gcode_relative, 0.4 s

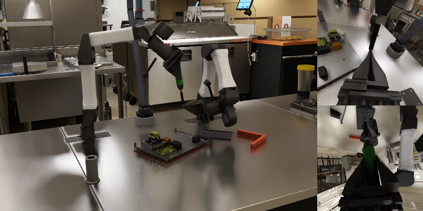R 212 80 1026, 28 70 -66, -93 37 0, 30. L 222 109 892, -29 -93 -21, -96 29 0, 1. Camera 1538 -589 1307, -89 38 -26, 40 92 -2

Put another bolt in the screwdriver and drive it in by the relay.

T1 G91 G1 X0.0 Y0.6 Z-2.6 A0.0 B0.1 C-0.1 S20.3
T2 G91 G1 X-0.2 Y0.1 Z-2.4 A0.3 B-0.8 C-0.3 S0.0
